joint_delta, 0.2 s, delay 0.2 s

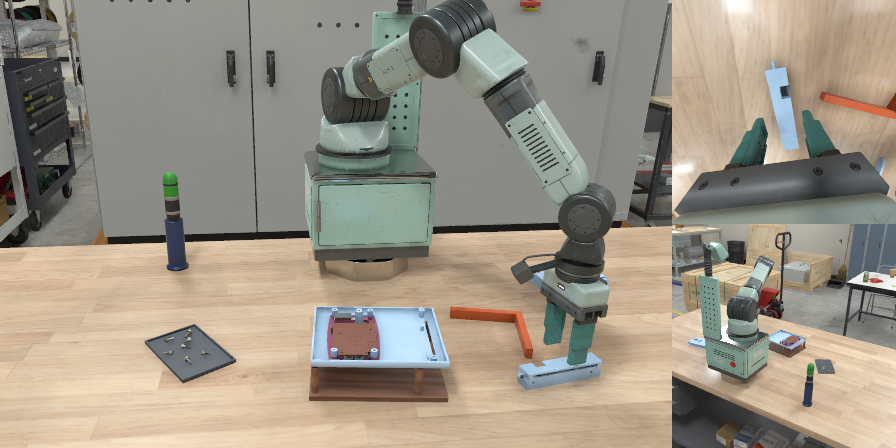R joints -14 63 25 86 143 -39 135, 473 240 61, 0 0 -100, -98 -18 0, 50. Camera 1257 -218 573, -93 11 -35, 11 99 1

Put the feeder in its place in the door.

R497514494495495510502487
